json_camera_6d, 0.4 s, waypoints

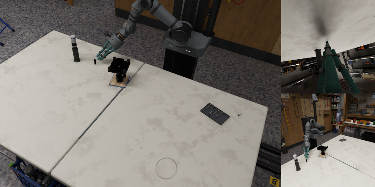R -287 -254 1717, -72 63 27, 59 77 -22, 22. Base. Camera 1098, 4 -71 -71
{"arm": {"position": [-0.287, -0.254, 1.717], "rotation": [0.351, -0.004, 0.936, 0.595, 0.774, -0.219], "gripper": 0.022}, "base": [0.000, 0.000, 0.000]}

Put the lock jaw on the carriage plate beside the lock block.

{"arm": {"position": [-0.306, -0.237, 1.725], "rotation": [0.352, -0.005, 0.936, 0.594, 0.774, -0.219], "gripper": 0.022}, "base": [0.000, 0.000, 0.000]}
